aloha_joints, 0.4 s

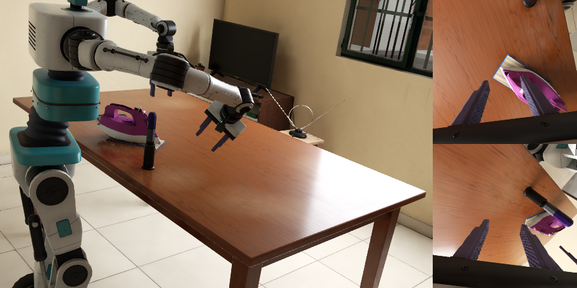R joints 94 64 -113 86 -40 64 146, 466 -249 181, -4 69 -73, -58 58 57, 63. L joints 109 40 -110 105 -78 79 -27, 450 178 231, 1 0 -100, -100 -4 -1, 64. Torso joints 400. Base. Camera -277 -1712 726, 44 84 -32, 89 -43 12
[1.908, 0.701, -1.923, 1.828, -1.357, 1.381, -0.469, 0.50, 1.637, 1.112, -1.971, 1.501, -0.705, 1.110, 2.549, 0.49, 0.400, 0.000, 0.000, 0.000]

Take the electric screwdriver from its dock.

[1.929, 0.781, -1.951, 1.883, -1.369, 1.378, -0.440, 0.50, 1.614, 1.009, -1.953, 1.434, -0.687, 1.125, 2.532, 0.49, 0.403, 0.000, 0.000, -0.001]
